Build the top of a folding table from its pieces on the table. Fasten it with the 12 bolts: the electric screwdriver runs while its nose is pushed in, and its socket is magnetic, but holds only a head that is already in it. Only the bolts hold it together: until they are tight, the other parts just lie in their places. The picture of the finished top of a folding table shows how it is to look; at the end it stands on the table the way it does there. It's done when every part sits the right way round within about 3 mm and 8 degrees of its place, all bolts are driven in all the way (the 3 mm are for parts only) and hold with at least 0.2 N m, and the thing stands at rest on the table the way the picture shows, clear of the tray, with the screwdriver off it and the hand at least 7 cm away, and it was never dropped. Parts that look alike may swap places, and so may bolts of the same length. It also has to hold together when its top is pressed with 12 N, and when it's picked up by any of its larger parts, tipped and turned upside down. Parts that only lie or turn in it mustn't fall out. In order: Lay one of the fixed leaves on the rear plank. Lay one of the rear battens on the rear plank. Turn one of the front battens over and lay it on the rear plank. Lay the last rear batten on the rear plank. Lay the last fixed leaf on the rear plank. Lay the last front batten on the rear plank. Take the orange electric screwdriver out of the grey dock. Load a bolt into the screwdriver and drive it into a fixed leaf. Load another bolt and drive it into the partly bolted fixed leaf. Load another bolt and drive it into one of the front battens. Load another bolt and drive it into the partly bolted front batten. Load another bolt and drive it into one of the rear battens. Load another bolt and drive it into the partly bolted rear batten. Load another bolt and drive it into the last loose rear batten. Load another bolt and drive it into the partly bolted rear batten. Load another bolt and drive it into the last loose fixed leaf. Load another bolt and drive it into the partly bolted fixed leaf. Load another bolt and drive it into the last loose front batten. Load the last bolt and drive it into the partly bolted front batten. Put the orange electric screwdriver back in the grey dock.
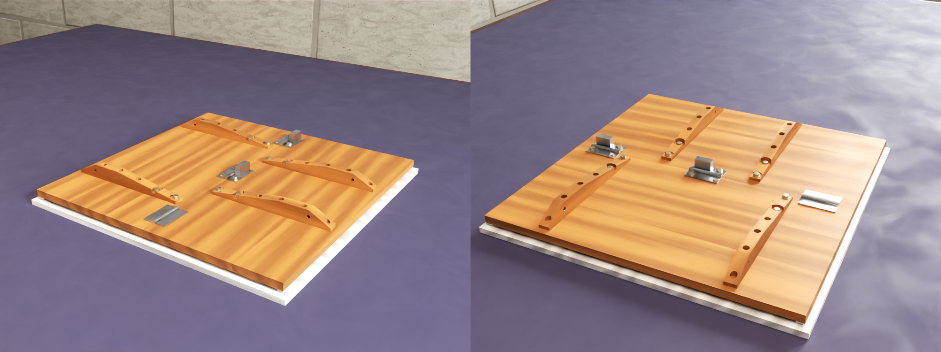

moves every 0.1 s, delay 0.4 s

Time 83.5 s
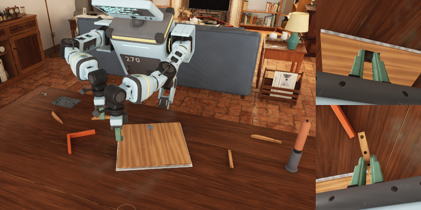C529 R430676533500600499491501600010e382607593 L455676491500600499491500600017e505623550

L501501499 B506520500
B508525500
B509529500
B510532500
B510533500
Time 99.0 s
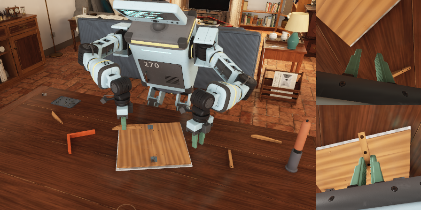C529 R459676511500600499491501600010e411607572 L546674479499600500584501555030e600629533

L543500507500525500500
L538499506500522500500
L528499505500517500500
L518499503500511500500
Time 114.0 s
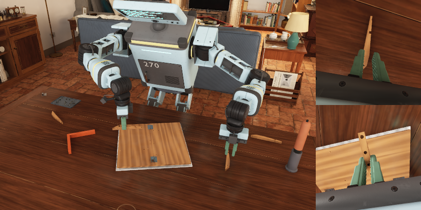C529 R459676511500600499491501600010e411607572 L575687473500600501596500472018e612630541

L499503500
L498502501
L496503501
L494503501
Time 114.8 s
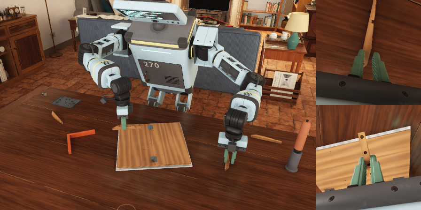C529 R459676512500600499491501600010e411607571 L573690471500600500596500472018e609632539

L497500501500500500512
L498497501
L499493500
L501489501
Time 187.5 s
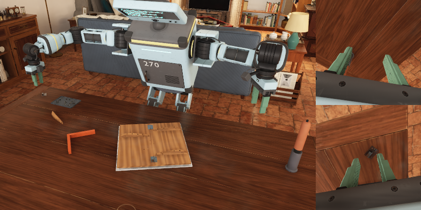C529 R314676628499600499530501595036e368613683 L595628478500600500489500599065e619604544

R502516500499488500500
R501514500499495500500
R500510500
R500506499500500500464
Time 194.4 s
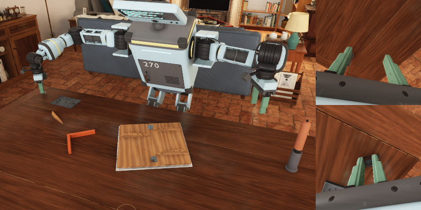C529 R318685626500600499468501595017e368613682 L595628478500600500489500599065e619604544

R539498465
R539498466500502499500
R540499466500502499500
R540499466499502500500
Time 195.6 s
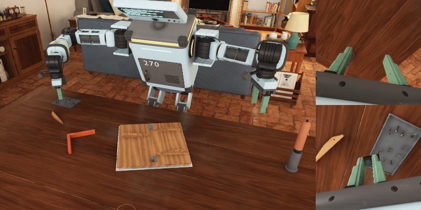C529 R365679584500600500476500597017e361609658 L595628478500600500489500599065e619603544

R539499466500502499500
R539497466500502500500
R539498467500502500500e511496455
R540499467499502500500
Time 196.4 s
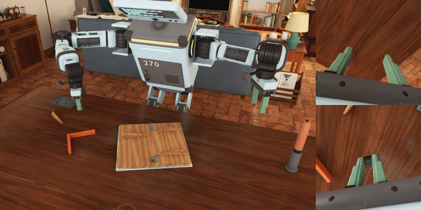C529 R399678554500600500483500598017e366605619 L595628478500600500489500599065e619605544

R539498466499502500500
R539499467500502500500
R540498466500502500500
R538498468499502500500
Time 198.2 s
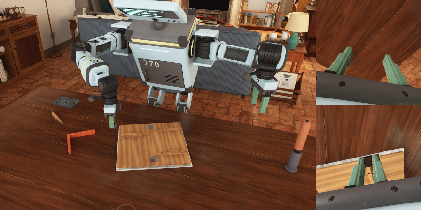C529 R445675514500600500491500600017e401606577 L595628478500600500489500599065e619604544

B500526500
B500530500
B500532500
B500534500
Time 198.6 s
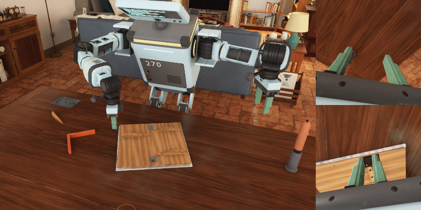C529 R450675512500600500491500600017e407606575 L600627476500600500489500599065e625604542

B500534500
B500533500
B500531500
B500529500
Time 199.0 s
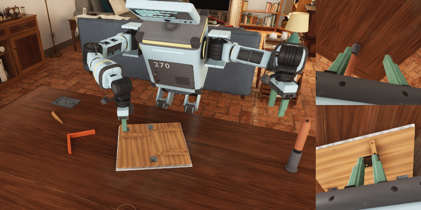C529 R464675507500600500491500600017e420606570 L614628471500600500489500599065e638604537

B500525499
B500520499
B500514500
B500508501
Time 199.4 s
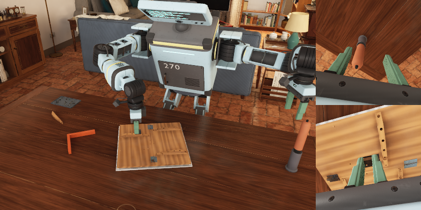C529 R477675502500600500491500600017e433606565 L627628466499600500489500599065e651604532

R499500500
hold
hold
hold
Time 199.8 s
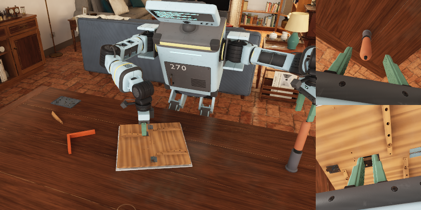C529 R483675500500600500491500600017e439606563 L633628464499600500489500599065e657604530

hold
hold
hold
hold
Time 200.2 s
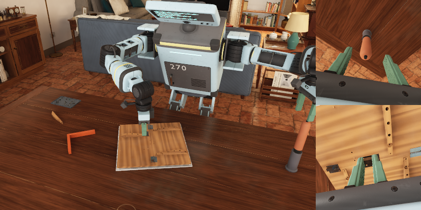C529 R483675500500600500491500600017e439606563 L633628464500600500489500599065e658604530

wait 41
R501502500
R504505501
R508510501
R512515501
R513518502
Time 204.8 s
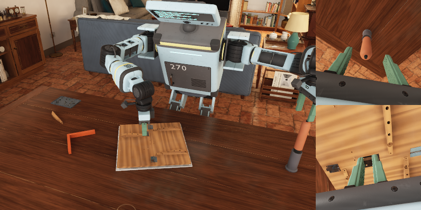C529 R483675500500600500491500600017e440607563 L633628464500600500489500599065e658604530

R511518502
R507515501
R503511501
R501507501
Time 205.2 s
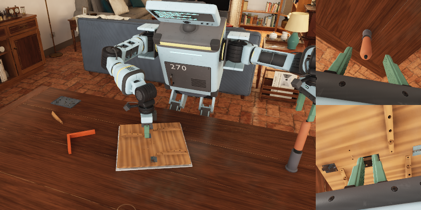C529 R487681500500600500491500600017e442610561 L633628464500600500489500599065e658604530

R500504500
R500503499
hold
hold
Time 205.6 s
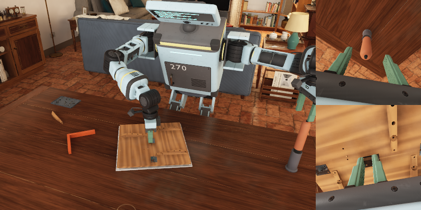C529 R490687501500600500491500600017e444613561 L633628464500600500489500599065e658604530

R499501500
hold
hold
hold
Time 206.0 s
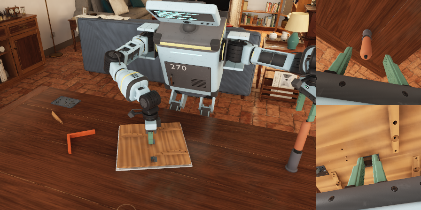C529 R490688501500600500491500600017e444613561 L633628464500600500489500599065e658604530

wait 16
R499501500500500500515
R499501500500500500510
hold
hold
R501497500
R501494500
R500488500
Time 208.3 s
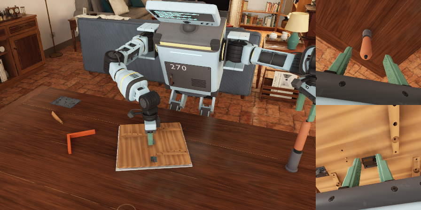C529 R490688501500600500491500600027e444613561 L633628464500600500489500599065e658604530

R499481501500499500500
R494477503500496500500
R485479506500493500500
R475484510500488500503
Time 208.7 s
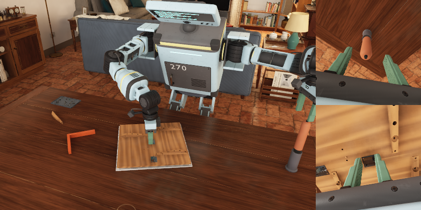C529 R490686501500600500491500600027e443612561 L633628464500600500489500599065e658604530

R464490515500482500500
R457495518500477500500
R454498519501476500500
R454499519501476500500e470496528
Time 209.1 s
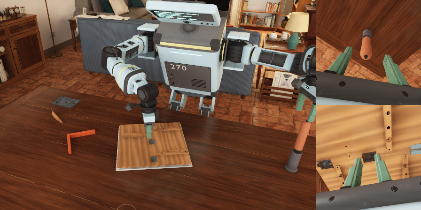C529 R485677503500600500483500599027e437607565 L633628464499600500489500599065e658604530

R453499519500475500500
R453499519500475500500
R451500520500475500500
R451500520500475500500
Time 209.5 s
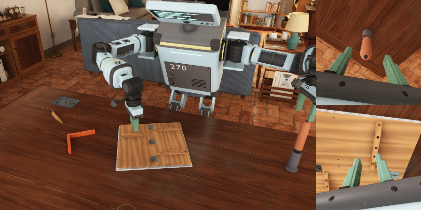C529 R466675511500600500451500587030e423605577 L633628464499600500489500599065e658604530

R453500519500475500500
R454500519500475500500e484498529
R452500520500475500500
R452499520500475500500
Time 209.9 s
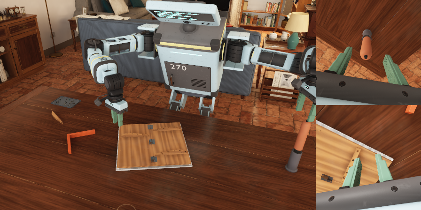C529 R445675520500600499422501562030e411606591 L633628464499600500489500599065e658603530

R452500521500475501500
R453500520500475501500
R452500520501475500500
R452500520500475500500
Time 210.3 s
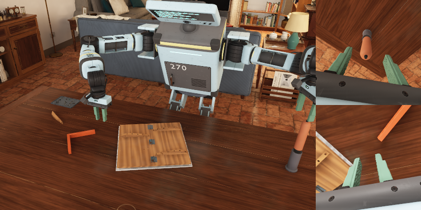C529 R424674529501600499404501528030e405606605 L633628464499600500489500599065e658603530

R453499520500475500500
R453499520500475500500e497498516
R453499520500475500500
R454500519500476501500
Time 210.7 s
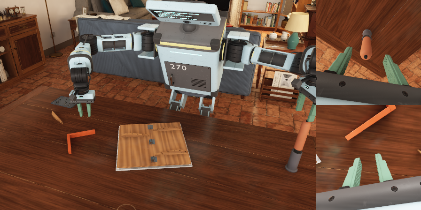C529 R403674539501600499400501491030e401607616 L633628464499600500489500599065e658603530

R460500517500479501500
R467499513500483500500
R478499508500488500500
R488500504500493501500
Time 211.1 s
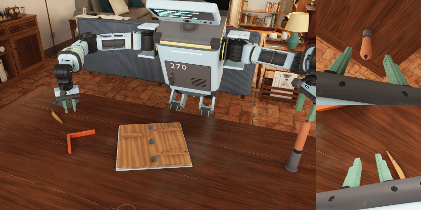C529 R381674548501600499411501454030e400607622 L633628464500600500489500599065e658603530

R496500501
hold
hold
hold
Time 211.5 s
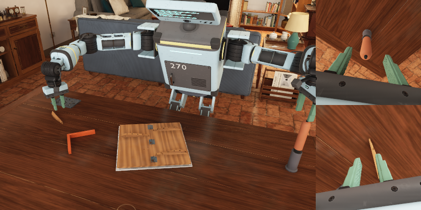C529 R369674553501600499424500435030e400608622 L633628464500600500489500599065e658603530

hold
hold
hold
hold
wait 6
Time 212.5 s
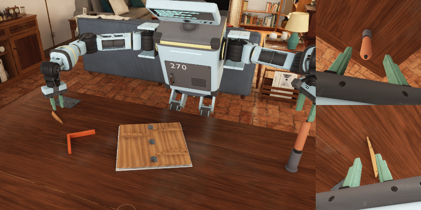C529 R368674553500600499424500435030e400608622 L633628464500600500489500599065e658603530

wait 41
R498501501500500500488
R495504503
R491510506
R485516511500501500500
R481520514
R479523515500501500500
R481523514
R486520510
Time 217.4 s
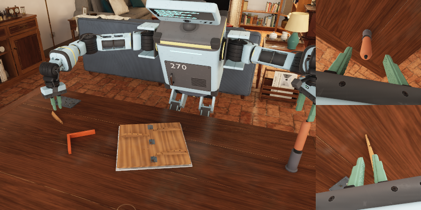C529 R365677555500600499424500435018e400609623 L633628464500600500489500599065e658603530

R491516506
R496511503
R499507501
R500503499
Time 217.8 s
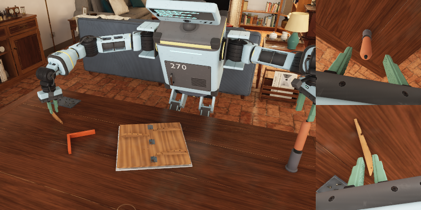C529 R357687561501600499423500436018e401613622 L633628464500600500489500599065e658603530

R501502500
R503503502
R504503503
R505503504
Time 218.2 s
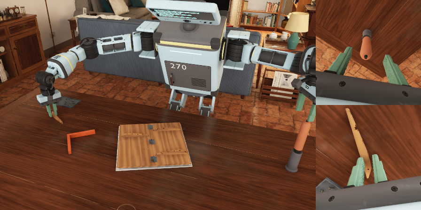C529 R355691562500600499423500436018e401615621 L633628464499600500489500599065e658603530

R505504504
R504504503
R503503502
R503502502
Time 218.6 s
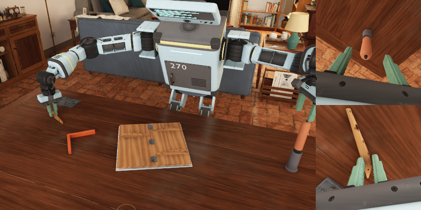C529 R356690563500600499423499436018e400614623 L633628464499600500489500599065e658603530

R502499502500500500512
R501496501
R500492499
R501488498
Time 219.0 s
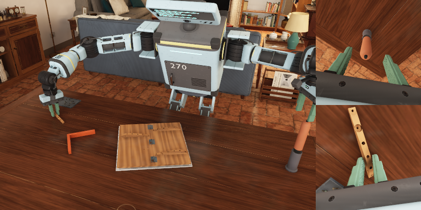C529 R358692564500600499423500436018e400614625 L633628464500600500489500599065e658603530

R504486495
R510487490
R515487485
R516489483
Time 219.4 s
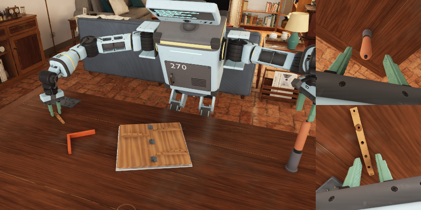C529 R358689565500600499423500436030e400613626 L633628464500600500489500599065e658603530

R515490484
R512492486
R508494491
R504498496
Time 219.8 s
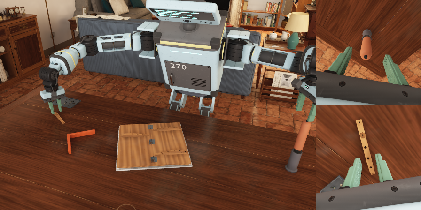C529 R363683560500600499423500436030e400611625 L633628464500600500489500599065e658603530

hold
hold
hold
hold
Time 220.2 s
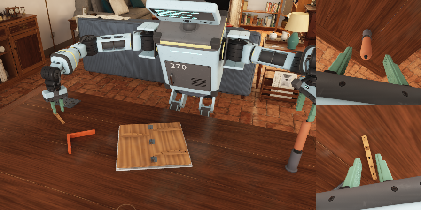C529 R368680555500600499423500436030e400611623 L633628464500600500489500599065e658603530

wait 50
R499501501
R497504504
R495510507
R493515509
R492517509500499500500
R494517507e500502499
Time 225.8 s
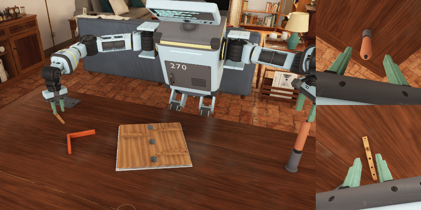C529 R368680554500600499423500436030e400611623 L633628464500600500489500599065e658603530

R497515503
R498511501
R500509501
R501506499
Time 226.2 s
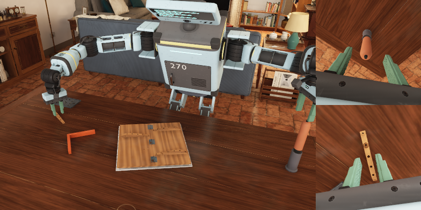C529 R365686558501600500424500435030e400613624 L633628464500600500489500599065e658603530

hold
R500501500
R500501500500500500470
hold
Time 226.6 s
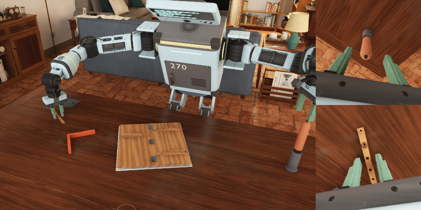C529 R364692559501600499424500435030e400614623 L633628464500600500489500599065e658603530

R500500500
hold
hold
hold
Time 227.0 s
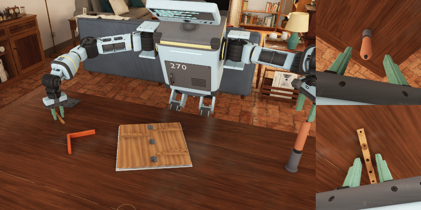C529 R364693559501600499424500435020e401614622 L633628464500600500489500599065e658603530

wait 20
R500497500
R500493500
R501486500
R502479499
R508477495500498500500
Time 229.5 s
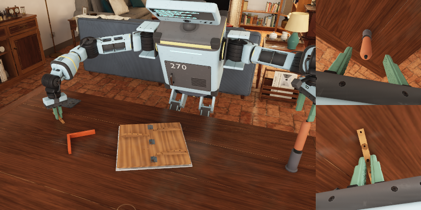C529 R364693559501600499424500435011e400614623 L633628464500600500489500599065e658603530

R517480490501496500500
R527485484501494500500
R535493480500492499500
R539497478500491499500
